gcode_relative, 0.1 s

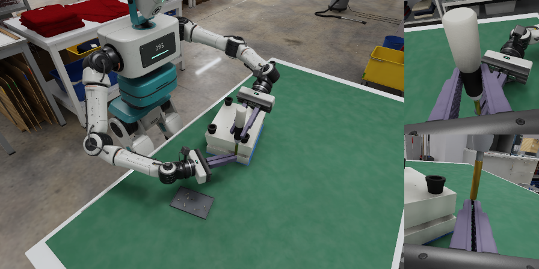R 620 -118 119, 51 86 -10, 86 -51 0, 3. L 626 -115 254, 7 -88 -46, -100 -8 0, 29. Base. Camera 916 -694 840, -45 58 -68, 79 61 0

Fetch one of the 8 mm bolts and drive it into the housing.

T1 G91 G1 X-0.4 Y0.1 Z0.9 A0.5 B-0.4 C0.0 S5.3
T2 G91 G1 X0.0 Y0.0 Z0.0 A0.0 B0.0 C0.0 S0.0
